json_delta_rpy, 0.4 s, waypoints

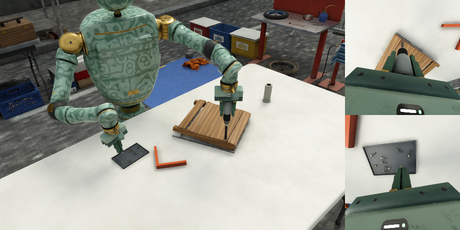R 466 -173 47, 0 10 -99, 46 -89 -9, 2. L 630 277 202, 0 0 -100, -50 -87 0, 36. Base. Camera 1468 -292 893, -77 30 -57, 40 92 -6

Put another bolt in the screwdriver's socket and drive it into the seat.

{"right": {"position": {"x": 8.9, "y": 33.8, "z": 15.7}, "rotation": {"roll": 7.0, "pitch": 12.4, "yaw": -42.0}, "grip": 0.00}, "left": {"position": {"x": -0.4, "y": 0.4, "z": -5.6}, "rotation": {"roll": 0.0, "pitch": 0.1, "yaw": 0.0}, "grip": 0.24}}
